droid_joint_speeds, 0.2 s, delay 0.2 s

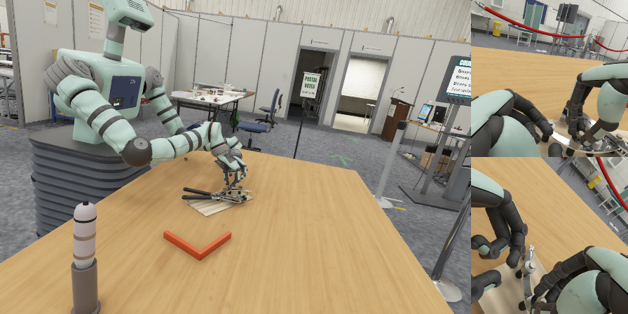R joints 61 19 -49 85 52 -112 110, 576 -32 50, 0 0 -100, 97 -25 0, 7, tips 13 30 104, 20 48 105, 5 50 105. L joints 38 12 -9 76 87 -67 31, 574 17 55, -22 -84 -50, -97 26 0, 5, tips 15 -27 90, 15 -52 92, 5 -36 62. Torso joints 204. Base. Camera 739 -945 449, -16 94 -30, 97 21 14

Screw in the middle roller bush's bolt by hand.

[0.00, 0.00, 0.00, 0.00, 0.00, 0.00, 0.00, 0.83, 0.000, 0.000, 0.000, 0.000, 0.005, -0.002, 0.000, 0.000, 0.000, 0.00, 0.00, 0.00, 0.00, 0.00, 0.00, 0.00, 0.95, 0.000, 0.000, 0.000, 0.000, 0.000, 0.000, 0.000, 0.000, 0.000, 0.000, 0.000, 0.000, 0.00]
